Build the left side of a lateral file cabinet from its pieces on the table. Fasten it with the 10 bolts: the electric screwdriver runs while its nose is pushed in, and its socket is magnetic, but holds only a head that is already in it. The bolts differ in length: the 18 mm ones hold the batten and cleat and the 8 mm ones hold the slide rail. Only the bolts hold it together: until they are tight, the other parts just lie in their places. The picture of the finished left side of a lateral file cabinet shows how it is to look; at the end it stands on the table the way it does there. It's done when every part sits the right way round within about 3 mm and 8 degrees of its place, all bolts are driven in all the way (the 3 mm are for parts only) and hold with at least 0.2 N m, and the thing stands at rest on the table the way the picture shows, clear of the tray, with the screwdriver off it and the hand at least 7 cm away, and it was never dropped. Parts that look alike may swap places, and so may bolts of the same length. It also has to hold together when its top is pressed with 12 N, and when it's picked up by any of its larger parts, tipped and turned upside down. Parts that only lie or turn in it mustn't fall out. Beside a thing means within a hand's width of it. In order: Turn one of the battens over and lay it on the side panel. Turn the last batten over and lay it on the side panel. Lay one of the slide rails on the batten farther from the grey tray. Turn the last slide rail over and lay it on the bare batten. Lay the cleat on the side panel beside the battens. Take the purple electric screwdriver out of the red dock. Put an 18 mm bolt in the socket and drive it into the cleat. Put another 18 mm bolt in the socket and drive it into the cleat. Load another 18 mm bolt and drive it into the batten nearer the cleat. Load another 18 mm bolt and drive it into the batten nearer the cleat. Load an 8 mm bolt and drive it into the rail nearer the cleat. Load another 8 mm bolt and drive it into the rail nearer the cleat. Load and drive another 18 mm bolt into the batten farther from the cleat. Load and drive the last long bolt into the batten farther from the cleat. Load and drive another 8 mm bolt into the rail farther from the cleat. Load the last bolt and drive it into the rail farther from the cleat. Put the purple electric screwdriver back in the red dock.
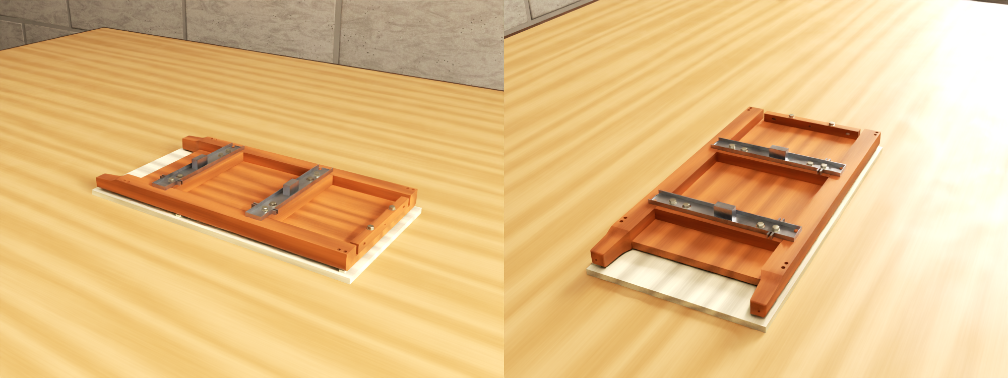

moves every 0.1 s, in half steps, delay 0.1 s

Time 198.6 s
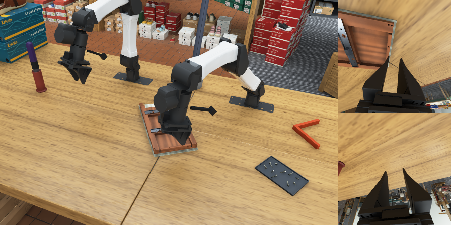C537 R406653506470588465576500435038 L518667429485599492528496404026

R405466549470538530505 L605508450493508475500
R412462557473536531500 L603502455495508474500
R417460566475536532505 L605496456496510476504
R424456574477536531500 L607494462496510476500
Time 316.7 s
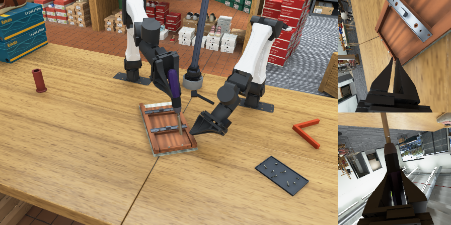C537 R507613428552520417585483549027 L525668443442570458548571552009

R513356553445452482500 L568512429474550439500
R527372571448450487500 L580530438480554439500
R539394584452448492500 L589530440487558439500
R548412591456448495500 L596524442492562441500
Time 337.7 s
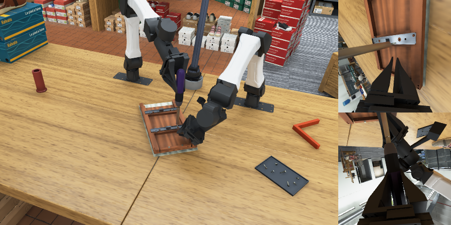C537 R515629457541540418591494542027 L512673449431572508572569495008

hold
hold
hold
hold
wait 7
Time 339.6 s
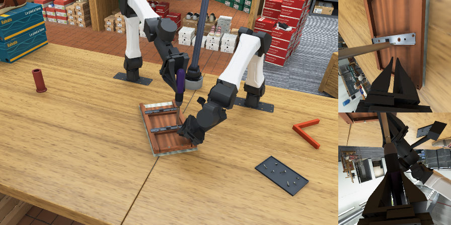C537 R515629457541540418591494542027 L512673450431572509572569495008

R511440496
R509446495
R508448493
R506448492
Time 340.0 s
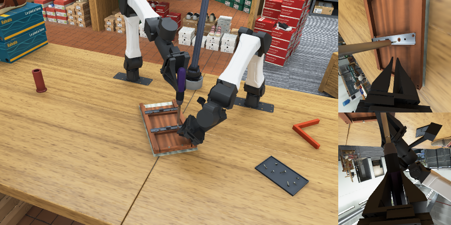C537 R516629459541539417590494542027 L512673450431572509572569495008

R507446489
R506444487
R505442485
R509442488
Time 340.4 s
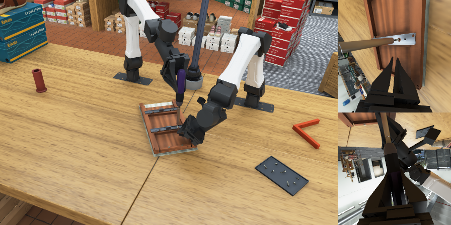C537 R515631459541539417591494542027 L512673450431572509572569495008

hold
hold
hold
hold
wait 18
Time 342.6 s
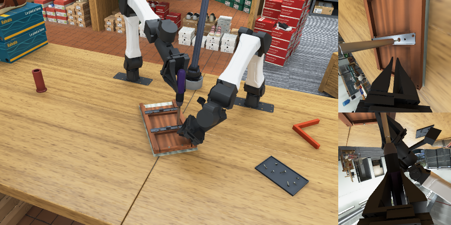C537 R515631459541539417590494542027 L512673450431572509572569495008

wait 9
R509442488
R512440492
R511440494
R509442495
hold
R508442487
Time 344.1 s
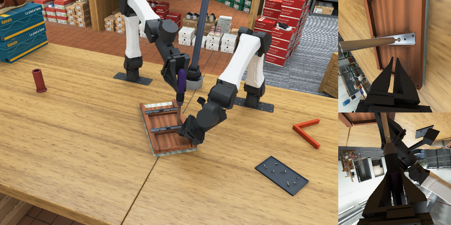C537 R516631460541539417591494542027 L512673450431572509572569495008

R509444484
R511446483
R510448481
hold
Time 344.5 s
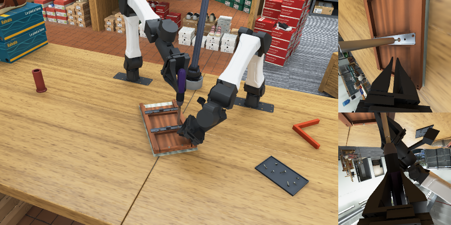C537 R516631460541538417591494542027 L512673450431572509572569495008

R511450483
hold
hold
hold
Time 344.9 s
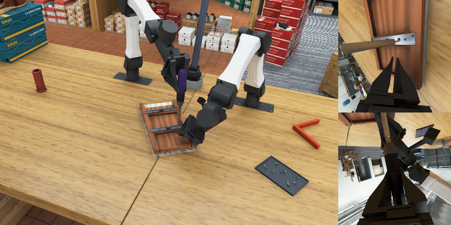C537 R516631459541538417591494542027 L512674450431572509572569495008

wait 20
R509450484
R509452484
hold
R509454484
hold
hold
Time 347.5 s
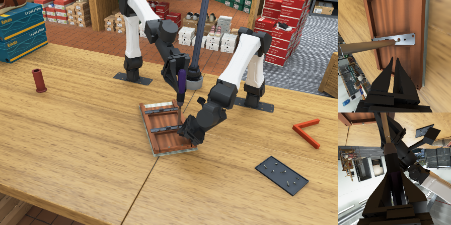C537 R516631459541538417591494542027 L512674450431572509572569495008

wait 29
R508452487
R506446492
R505442496
R503442497
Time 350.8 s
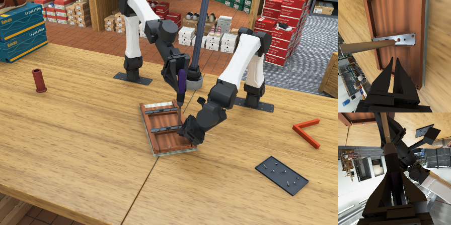C537 R516631460541538417591494542027 L512674450431572509572569495008

hold
R507444489
R508444487
R509446484
R513446483
R513448483
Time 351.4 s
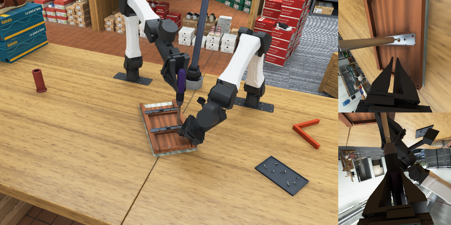C537 R515631460541538417591494542027 L512674450431572509572569495008

R510448480
hold
hold
hold
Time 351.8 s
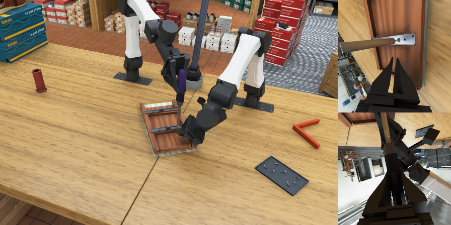C537 R516631460541538417591494542027 L512674450431572509572569495008

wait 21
R511448483
R511450483
R508452482
hold
R513454483
hold
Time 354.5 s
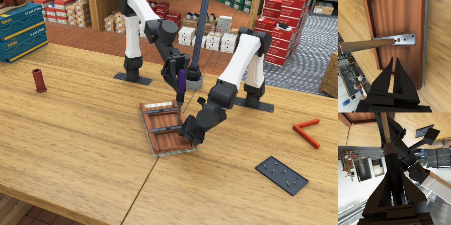C537 R516631460541538417591494542027 L512674450431572509572569495008

hold
hold
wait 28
R509454484 L500508500
R509460488484500491500 L500512500
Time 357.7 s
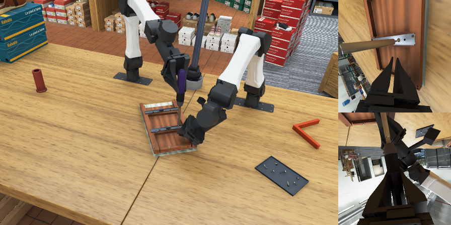C537 R516631460541538417591494542027 L512674450431572509572569495008

R507486495492500496500 L500516500
R498512501503500501500 L500518500
R491536512511500507500 L502518499501500497500
R486564526521498512500 L505516502501500496500
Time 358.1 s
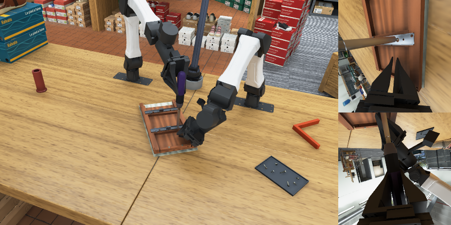C537 R515634460540540418591495542027 L512675449431572509572569494008

R476596538530500519500 L508518504500498494500
R470624553540500524500 L511524502501498491500
R461638558546500528500 L515532505502498489500
R462648567551500531500 L518538508502500487500
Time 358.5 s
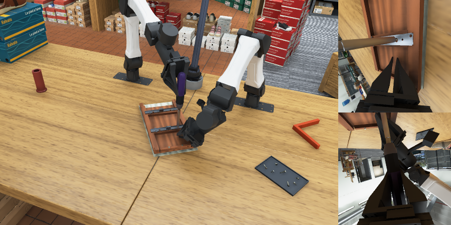C537 R516635460540540418591495542027 L513676449432573508572569495008

R460648567 L524542506503498484500
L523548511502498482500
L523548511
R460648567
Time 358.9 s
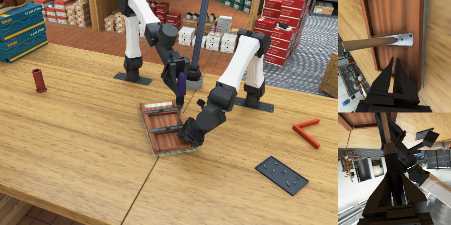C537 R516635460541540418590495542027 L512676449432573508573569494008

hold
hold
hold
hold
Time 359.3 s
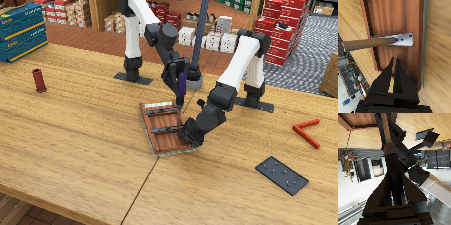C537 R516636460541540418590495542027 L513676449432573508573569494008

L525548510503498480500
R460648567
hold
hold
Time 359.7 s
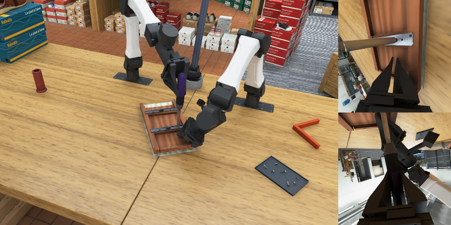C537 R516636460541540418590495543027 L512676449432573508573568494008

L526548508
hold
R460648565
hold
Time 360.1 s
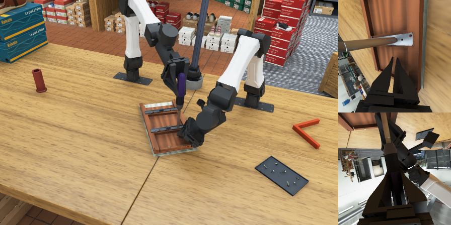C537 R516636460541540418590495542027 L513676449432573508573569495008

hold
R460648567
hold
hold
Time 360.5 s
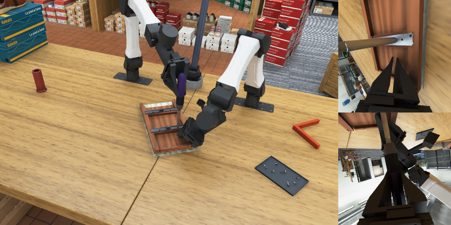C537 R516636460541540418590495543027 L512676449432573508573569494008

hold
hold
hold
hold
